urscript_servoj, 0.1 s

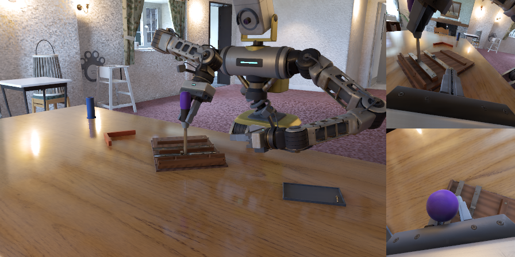R joints 107 9 -106 92 74 -79 97, 519 -1 913, 52 -10 -85, -19 -98 -1, 29. L joints 35 57 -55 99 146 -55 83, 402 112 842, -1 -99 -16, -100 2 -6, 2. Torso joints 312. Base. Camera 1312 636 1151, -77 -59 -26, -61 79 0
servoj([1.8716, 0.1649, -1.8459, 1.6067, 1.2934, -1.3738, 1.6876]) # right
rq_move(188) # right
servoj([0.6183, 0.9983, -0.9514, 1.7216, 2.5528, -0.9629, 1.4421]) # left
rq_move(251) # left
set_torso([0.312])
set_base([0.000, 0.000, 0.0000])

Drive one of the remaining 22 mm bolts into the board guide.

servoj([1.8660, 0.1635, -1.8493, 1.6027, 1.2966, -1.3724, 1.6842]) # right
rq_move(255) # right
servoj([0.5584, 0.9514, -0.9026, 1.7380, 2.5722, -0.9347, 1.4743]) # left
rq_move(255) # left
set_torso([0.311])
